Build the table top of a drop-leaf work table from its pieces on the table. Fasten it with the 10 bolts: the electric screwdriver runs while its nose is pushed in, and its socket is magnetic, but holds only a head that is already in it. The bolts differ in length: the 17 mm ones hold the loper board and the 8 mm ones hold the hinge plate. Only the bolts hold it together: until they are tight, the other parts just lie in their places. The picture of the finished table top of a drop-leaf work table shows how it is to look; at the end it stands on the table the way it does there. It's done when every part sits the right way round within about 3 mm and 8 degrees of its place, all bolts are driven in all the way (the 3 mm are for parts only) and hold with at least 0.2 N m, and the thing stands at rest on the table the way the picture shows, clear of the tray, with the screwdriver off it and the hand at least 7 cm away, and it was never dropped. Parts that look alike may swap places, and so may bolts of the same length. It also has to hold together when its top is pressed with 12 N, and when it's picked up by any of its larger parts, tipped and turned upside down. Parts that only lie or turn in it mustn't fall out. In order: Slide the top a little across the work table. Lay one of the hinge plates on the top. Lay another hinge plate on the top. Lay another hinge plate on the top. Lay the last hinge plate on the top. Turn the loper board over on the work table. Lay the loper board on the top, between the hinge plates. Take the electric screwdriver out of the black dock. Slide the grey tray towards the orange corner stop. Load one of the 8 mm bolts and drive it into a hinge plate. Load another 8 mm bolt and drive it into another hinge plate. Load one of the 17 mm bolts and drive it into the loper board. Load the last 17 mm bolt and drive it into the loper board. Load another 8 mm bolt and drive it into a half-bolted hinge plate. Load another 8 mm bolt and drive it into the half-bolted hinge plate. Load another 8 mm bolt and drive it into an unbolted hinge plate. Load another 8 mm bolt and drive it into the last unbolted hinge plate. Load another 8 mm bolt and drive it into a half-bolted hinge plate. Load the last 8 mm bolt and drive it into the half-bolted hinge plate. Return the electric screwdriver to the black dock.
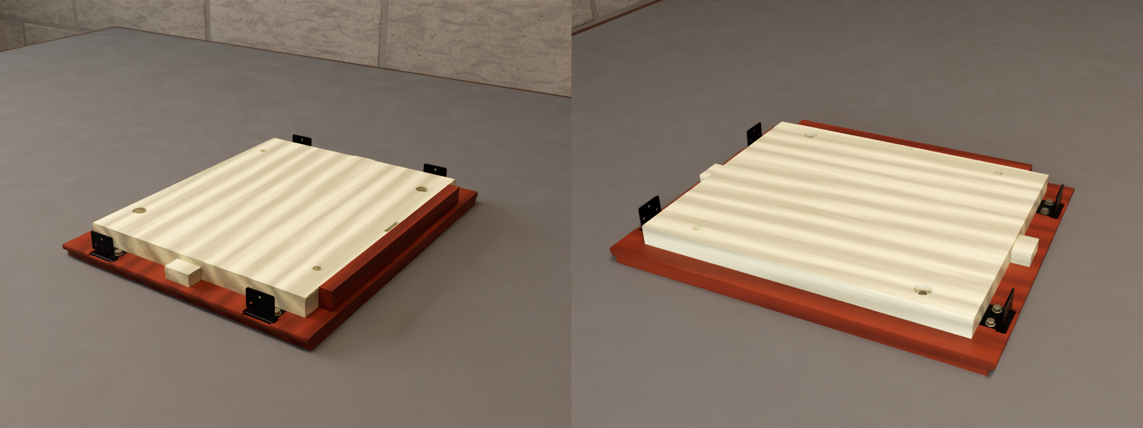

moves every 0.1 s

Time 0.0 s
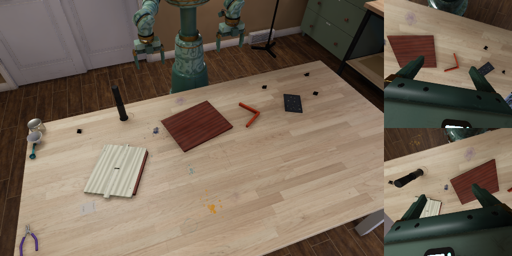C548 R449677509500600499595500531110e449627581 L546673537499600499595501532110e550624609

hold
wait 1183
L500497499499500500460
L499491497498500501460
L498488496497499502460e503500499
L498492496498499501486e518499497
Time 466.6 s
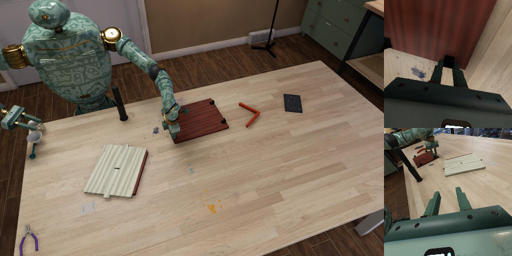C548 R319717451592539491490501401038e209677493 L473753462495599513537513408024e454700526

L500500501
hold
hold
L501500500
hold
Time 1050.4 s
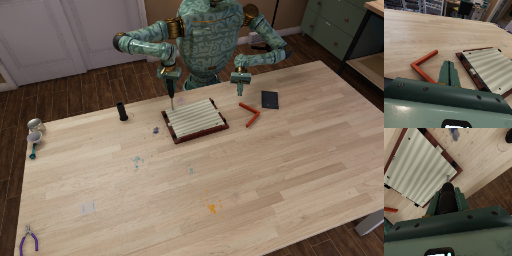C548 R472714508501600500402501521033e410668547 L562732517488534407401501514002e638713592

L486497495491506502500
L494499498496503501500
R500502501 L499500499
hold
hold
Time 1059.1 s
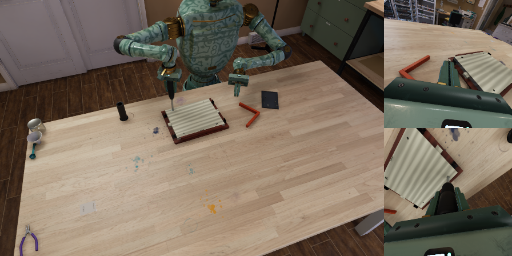C548 R472716508500600499402500521033e410671546 L558731515482525405402500519002e637713592

hold
R500503501
hold
hold
R500503501
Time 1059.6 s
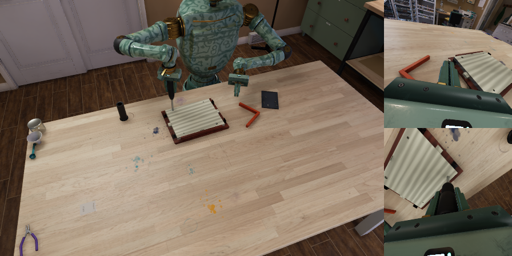C548 R472717508500600499402500520033e410671546 L558731515482525405402500519002e637713592

hold
hold
hold
hold
R500503501
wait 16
R500501501
R500498501
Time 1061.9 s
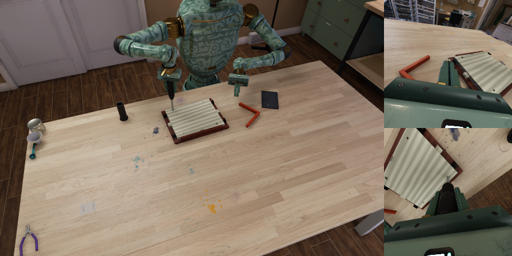C548 R472716508500600499402500521033e410671546 L558731515482525405402500519002e637713592

R500492501
R500486501
R500478501
R500476501
R500481500
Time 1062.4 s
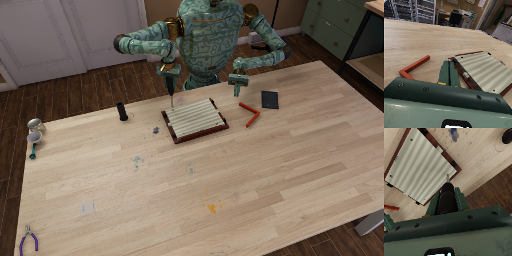C548 R472709508500600500402500521033e411669546 L558731515482525405402500519002e637713592

R500487500
hold
R500497501
hold
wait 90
R503497501
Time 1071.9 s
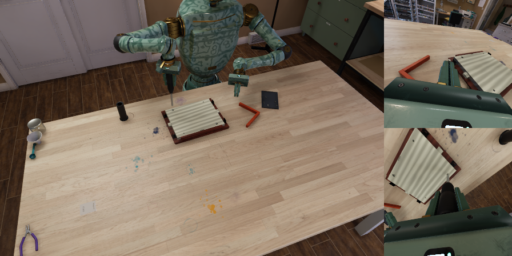C548 R472706508500600500402500521033e411668545 L558731515482525405402500519002e637713592

R509494501
R520489502500501500500
R532484504
R540481504500502500500
R543479504
